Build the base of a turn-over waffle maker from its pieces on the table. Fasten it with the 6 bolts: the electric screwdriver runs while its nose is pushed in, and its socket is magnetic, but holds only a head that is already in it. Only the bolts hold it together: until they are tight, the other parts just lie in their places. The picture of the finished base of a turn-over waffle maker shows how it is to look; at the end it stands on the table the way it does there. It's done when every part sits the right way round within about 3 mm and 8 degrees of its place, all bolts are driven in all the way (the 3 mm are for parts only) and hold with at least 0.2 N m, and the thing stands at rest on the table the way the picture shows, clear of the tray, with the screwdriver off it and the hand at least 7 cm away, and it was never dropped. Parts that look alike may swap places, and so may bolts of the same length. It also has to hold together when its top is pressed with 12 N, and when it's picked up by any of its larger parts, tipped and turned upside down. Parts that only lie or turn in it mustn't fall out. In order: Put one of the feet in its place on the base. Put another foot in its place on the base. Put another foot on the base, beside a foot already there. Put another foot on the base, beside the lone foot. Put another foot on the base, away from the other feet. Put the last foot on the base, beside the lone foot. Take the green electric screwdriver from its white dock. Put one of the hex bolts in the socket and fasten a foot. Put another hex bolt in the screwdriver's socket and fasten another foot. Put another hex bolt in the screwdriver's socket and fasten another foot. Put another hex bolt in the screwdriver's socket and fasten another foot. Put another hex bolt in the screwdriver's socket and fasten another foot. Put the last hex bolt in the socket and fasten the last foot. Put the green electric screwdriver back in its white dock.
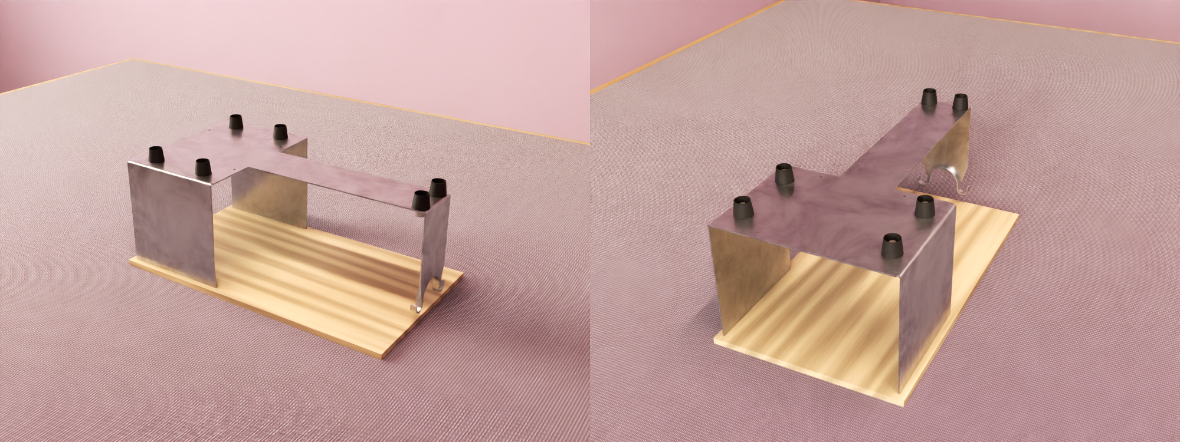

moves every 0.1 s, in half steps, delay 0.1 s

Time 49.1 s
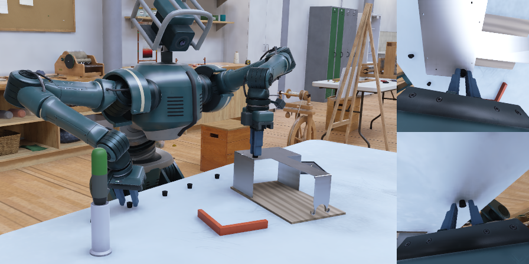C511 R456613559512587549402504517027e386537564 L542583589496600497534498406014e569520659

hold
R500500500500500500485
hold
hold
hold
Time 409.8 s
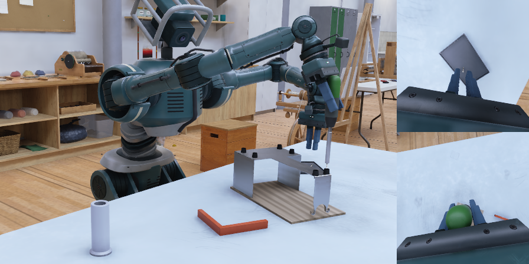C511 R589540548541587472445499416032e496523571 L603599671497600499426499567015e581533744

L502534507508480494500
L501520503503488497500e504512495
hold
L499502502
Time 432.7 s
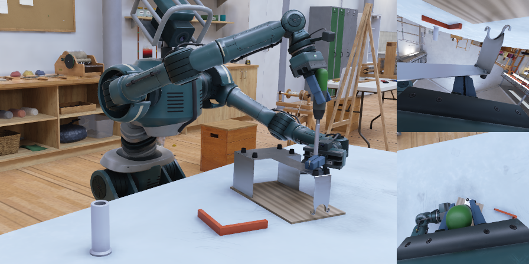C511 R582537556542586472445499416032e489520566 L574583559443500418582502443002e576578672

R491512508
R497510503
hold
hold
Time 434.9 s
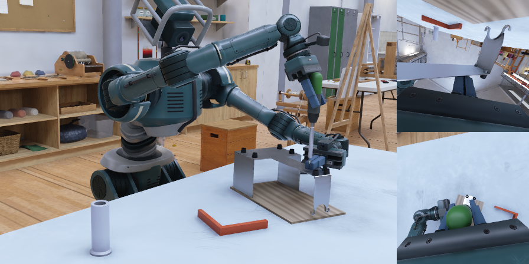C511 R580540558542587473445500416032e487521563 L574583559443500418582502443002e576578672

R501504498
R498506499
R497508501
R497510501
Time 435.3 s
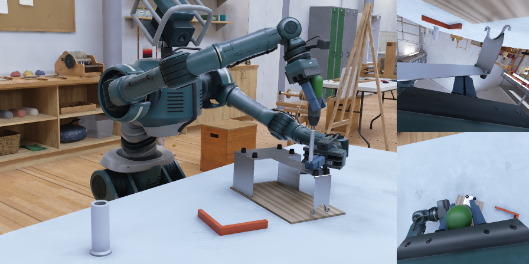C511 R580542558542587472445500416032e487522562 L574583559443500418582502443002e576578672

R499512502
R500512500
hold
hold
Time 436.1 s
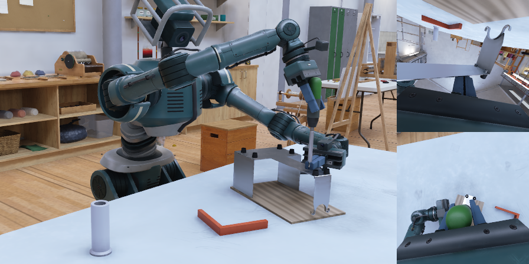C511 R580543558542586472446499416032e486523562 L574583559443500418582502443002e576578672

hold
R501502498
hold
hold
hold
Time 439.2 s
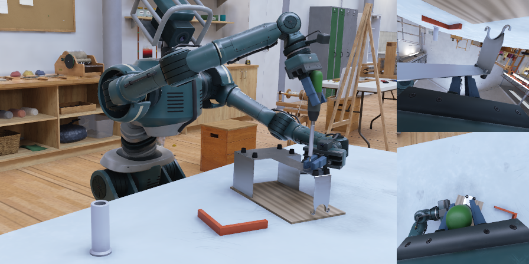C511 R580538557542587473445500416032e487520563 L574583559443500418582501443011e576578673

R502484467
R503492451501502498500
R503506444
R505518453
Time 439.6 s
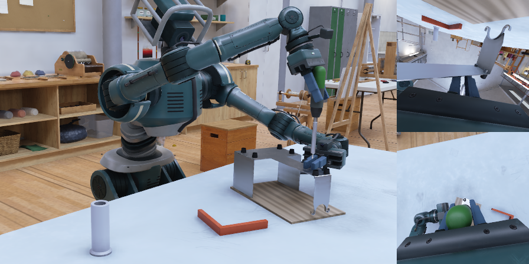C511 R580535551542587473445500416032e487519564 L574583559443500418582501443011e576578673

R504522470
R502518486
R499512496
R497506501
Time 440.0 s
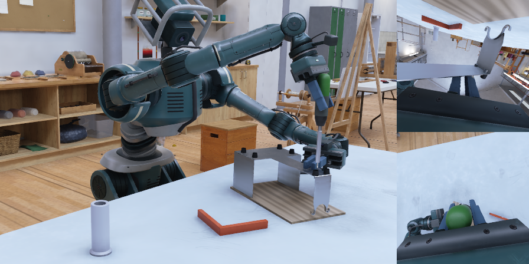C511 R581539544542587473445500417032e487522563 L574583559443500418582502443011e576578673

R499502502
hold
hold
hold
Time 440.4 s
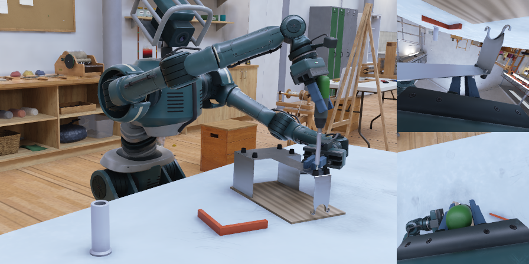C511 R581540544542587472445500417032e487522563 L574583559443500418582502443011e576578673

hold
hold
hold
hold
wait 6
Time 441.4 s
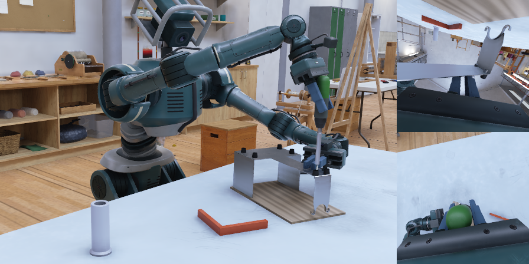C511 R581540544542587472445500417032e487522563 L574583559443500418582502443011e576578673

hold
hold
R497502501
R496504501
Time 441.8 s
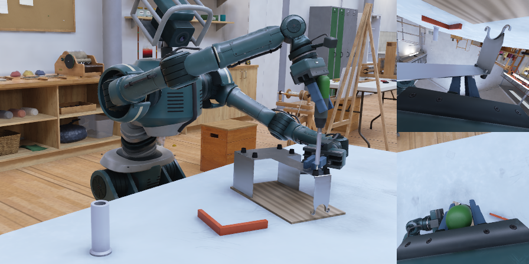C511 R581540544542586472445500417032e487522563 L574583559443500418582502443011e576578673

R498504499
R500502500
R500502500
R500502500
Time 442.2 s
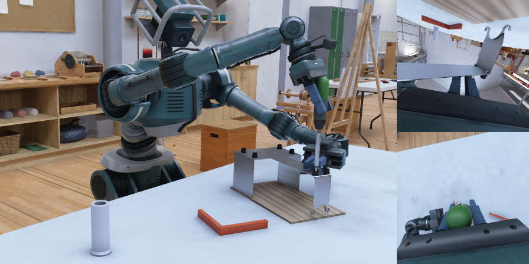C511 R581541544542587472445500417032e486523562 L574583559443500418582502443011e576578673

R500502500
R500502500
hold
hold
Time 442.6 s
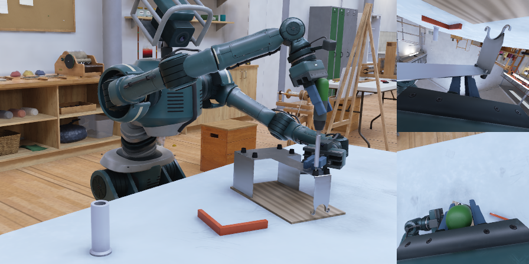C511 R581542544542587472445500417032e486523562 L574583559443500418582502443011e576578673

R500500500
hold
hold
R500500500
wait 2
R498500499
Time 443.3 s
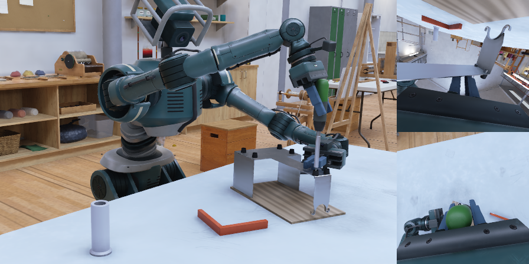C511 R581542544542587472445500417032e486523562 L574583559443500418582502443011e576578673

hold
R501500498
R502500501
hold
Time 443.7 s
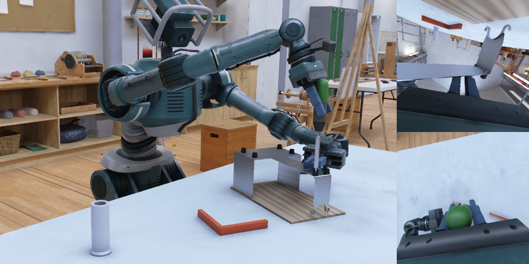C511 R580543544542587473445500417032e486523561 L574583559443500418582501443011e576578673

hold
hold
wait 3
Re496488499
hold
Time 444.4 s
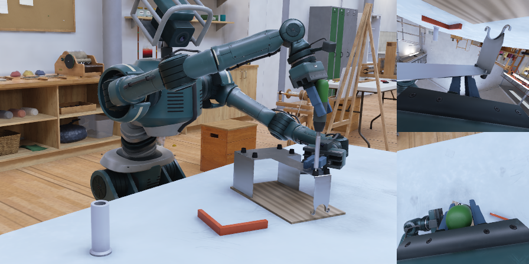C511 R581543544542587472445500417032e486523562 L574583559443500418582502443011e576578673

hold
hold
hold
hold
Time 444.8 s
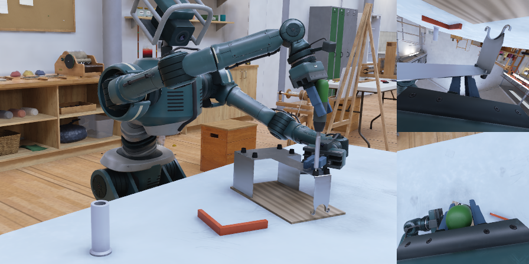C511 R581543544542586472445500417032e486522561 L574583559443500418582502443011e576577672

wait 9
R502502501
R501506503
R501508503
R500506500
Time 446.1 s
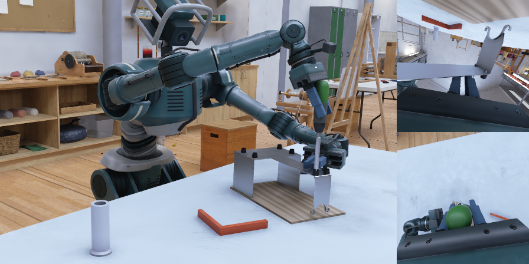C511 R581543545542587472445500417032e486522561 L574583559443500418582502443011e576577672

hold
R501502498
hold
R502500501
hold
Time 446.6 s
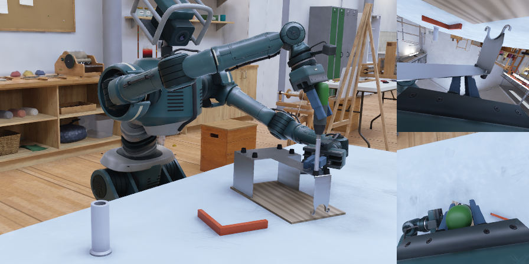C511 R581545544542587473445500417032e486523561 L574583559443500418582502443011e576577672

hold
R498500499
hold
R496498499
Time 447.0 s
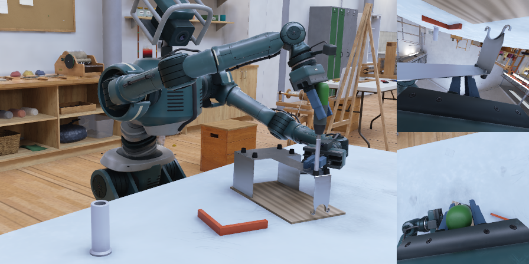C511 R581545545542586472445500417032e486523561 L574583559443500418582502443011e576577672

hold
R499498497
R501498498
R503498499
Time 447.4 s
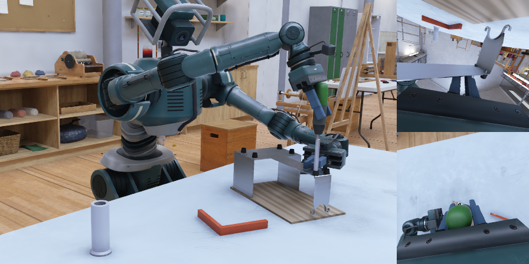C511 R580544544542586473445501417032e485523561 L574583559443500418582502443011e576577672

hold
R502498501
R503498503
R501500503
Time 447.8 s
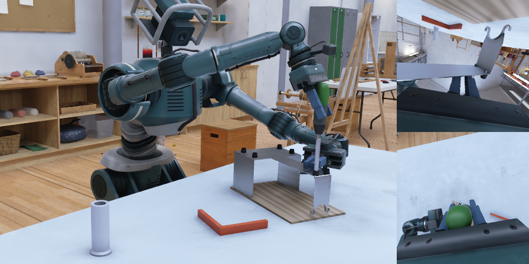C511 R581544544542587473445500417032e486523561 L574583559443500418582502443011e576577672

hold
hold
hold
hold
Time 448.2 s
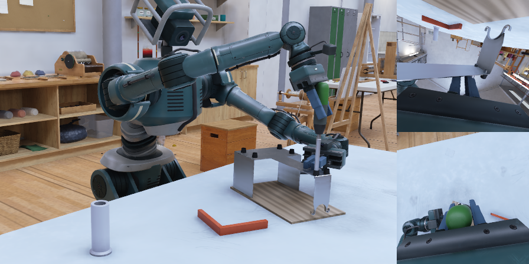C511 R581544545542586472445500417032e486523561 L574583559443500418582502443011e576577672

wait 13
R497500501
R497502503
R497502501
R499502497
R499502496
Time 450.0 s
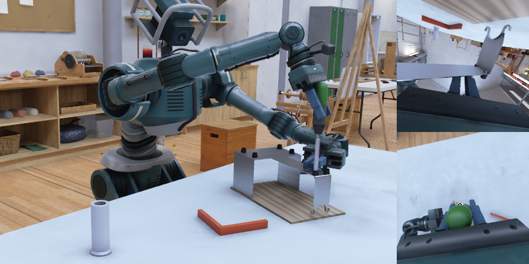C511 R580544545542586472445500417032e485523561 L574583559443500418582502443011e576577672

R499502496
R501502496
R503500497
hold
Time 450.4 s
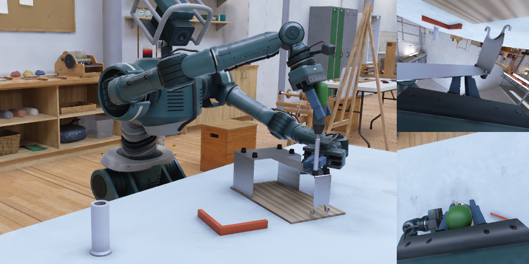C511 R580544544542587473445501417032e485523561 L574583559443500418582502443011e576577672

R504500501
hold
hold
R499500502
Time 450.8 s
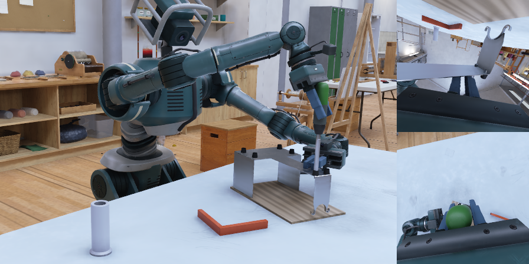C511 R581545545542587472445500417032e486523561 L574583559443500418582502443011e576577672

R497500501
hold
R496500499
R498500499
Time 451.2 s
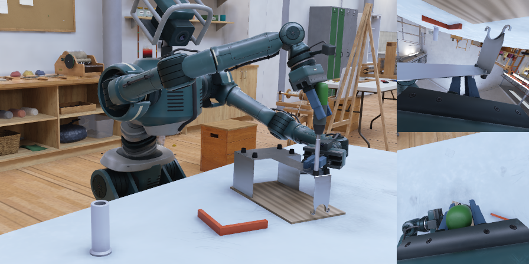C511 R581545545542586472445500417032e485523561 L574583559443500418582502443011e576577672

R501500498
R503500499499500502500
R503500499
R503500499
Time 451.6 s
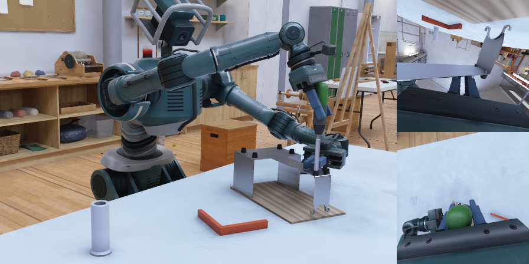C511 R581545544542586472445500417032e485523561 L574583559443500418582502443011e576577672

R502500501
R501500503
hold
R499500502
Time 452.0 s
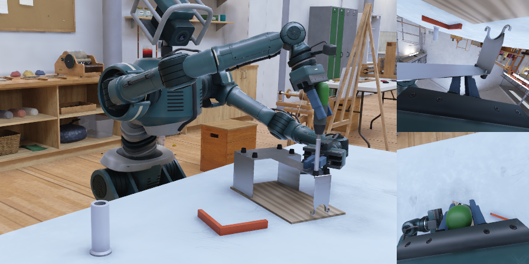C511 R581545545542587472445500417032e486523561 L574583559443500418582502443011e576577672

hold
R498502499
hold
hold
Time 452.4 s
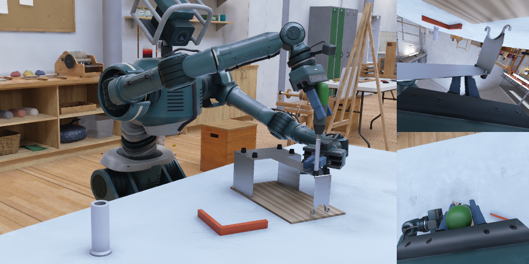C511 R581545545542586472445499417032e485523561 L574583559443500418582502443011e576577672

hold
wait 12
R500506500
R500508500
R500510500
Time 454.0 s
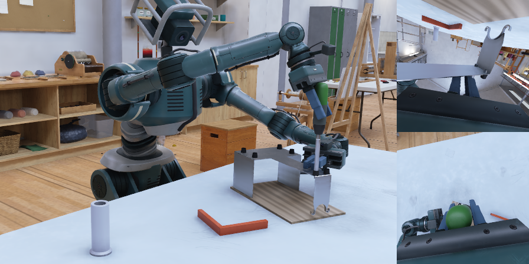C511 R581545545542586472445500417032e485523561 L574583559443500418582502443011e576577672

hold
R501508498
hold
hold
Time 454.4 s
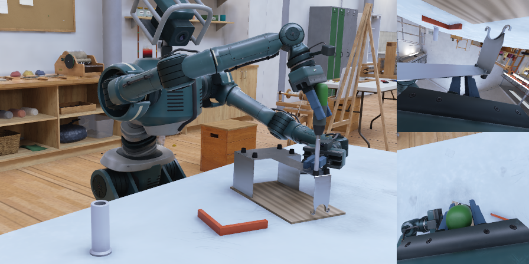C511 R581545545542586472445500417032e485523560 L574583559443500418582502443011e576577672

R501508498
hold
hold
hold
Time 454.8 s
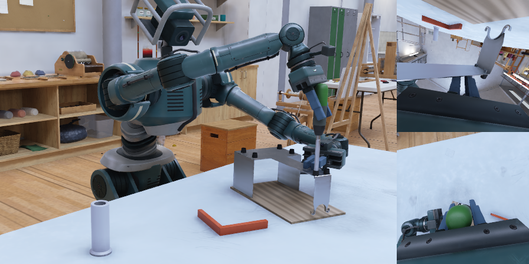C511 R581545545542586472445500417032e485523560 L574583559443500418582502443011e576577672

hold
R501508498
hold
R501508498
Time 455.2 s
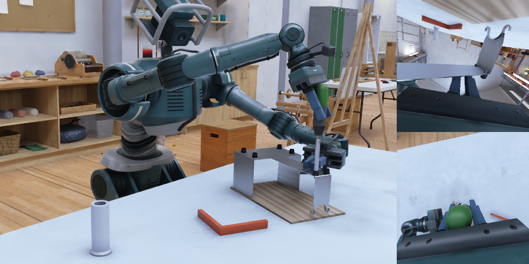C511 R581545545542586472445500417032e485523560 L574583559443500418582502443011e576577672

R501508498
R501510498
hold
hold
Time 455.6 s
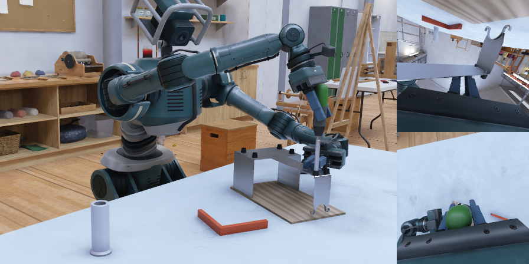C511 R581546545542586472445500417032e485524560 L574583559443500418582502443011e576577672

hold
R501510498
hold
hold
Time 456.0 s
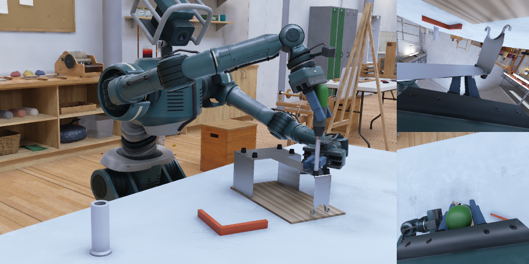C511 R581546545542586472445500416032e485524560 L574583559443500418582502443011e576577672

hold
hold
hold
hold
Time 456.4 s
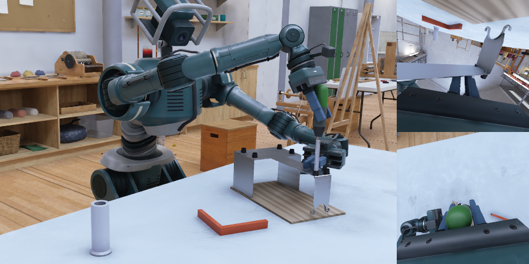C511 R581546545542586472445500416032e485524560 L574583559443500418582502443011e576577672

hold
R499510497
hold
R501510498
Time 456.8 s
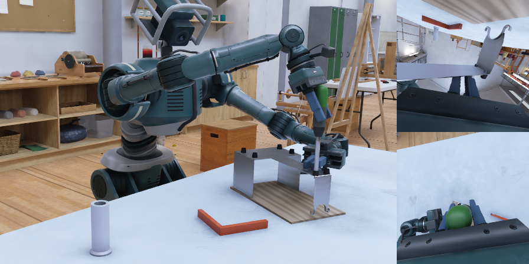C511 R581546545542586472445500416032e485524560 L574583559443500418582502443011e576577672

R501510498
hold
R501510498
hold
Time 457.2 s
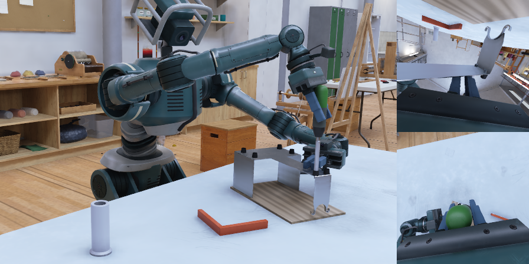C511 R581546545542586472445500417032e485524560 L574583559443500418582502443011e576577672

hold
hold
hold
hold
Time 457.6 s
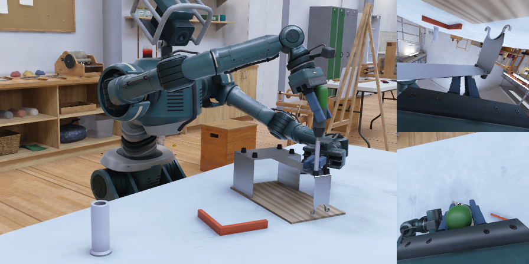C511 R581546545542586472445500417032e485524560 L574583559443500418582502443011e576577672

hold
hold
hold
hold
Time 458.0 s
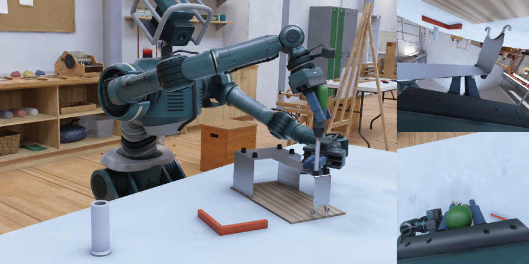C511 R581546545543586472445500416032e485524560 L574583559443500418582502443011e576577672

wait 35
R501504498 L503508499
R501502498
R501498498
R501494498
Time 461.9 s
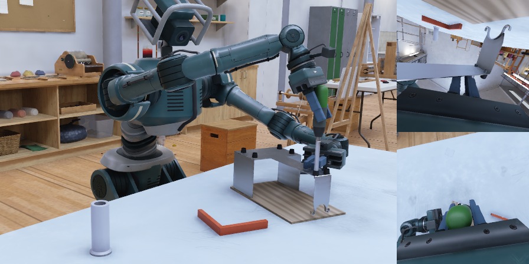C511 R581546545542586472445500417032e485524560 L574583559443500418582502443011e576577672

R500486500
R499474502
R494466500
R487474496
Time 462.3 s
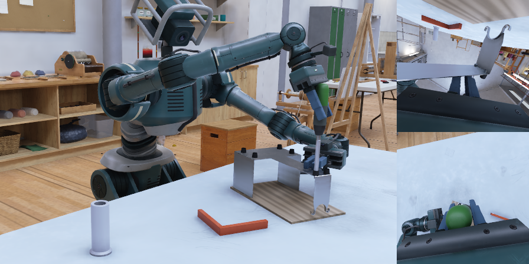C511 R581544545542587472445500417032e486522561 L574583559443500418582502443011e576577672

R469478486500506500500 L504502501
R448476479500510500500 L505494504
R423482471500514500500 L507474511
R405490463500516500500 L510454514
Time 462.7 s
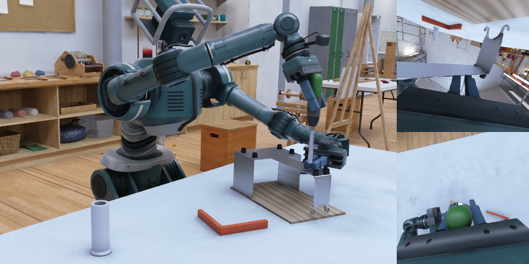C511 R574539542541586470442500419032e481520559 L575583559443501418582502443011e576577673

R396492458500518500500 L513438517
R397492456502518501500 L515428520
R400498459502518501500 L518420523
R402504460499518502500 L518416523
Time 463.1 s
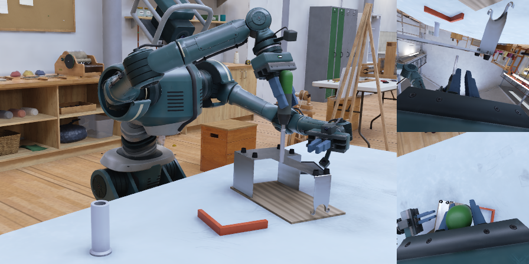C511 R553537533537586466432500427032e463521549 L577571563443501418582502443011e581572677

R400504459499518502500 L516414522e524454518
R395500460500518500500 L513416523
R395498460500518500500 L513424523
R397498460501518503500 L511434518
